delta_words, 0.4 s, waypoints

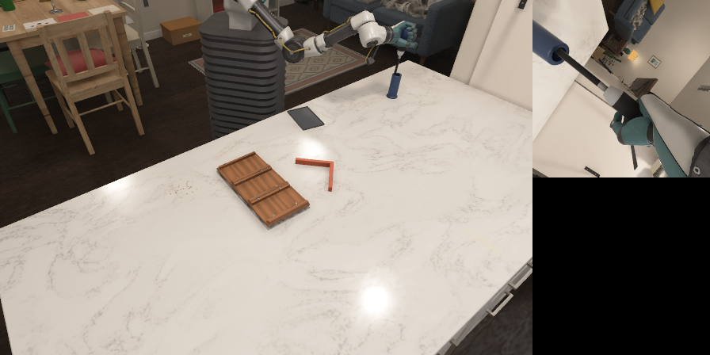R 597 574 1423, 95 9 -30, 29 7 95, 0, tips 35 62 104, 20 36 70, 6 35 70, -9 30 65, -23 34 55. Base. Camera 832, -1 67 74, 100 1 0

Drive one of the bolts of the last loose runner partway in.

R left 44 down 19 near 66 ccw 6 tipleft 1t499503498i500510485m499509487r497510489l507511496 B500500500
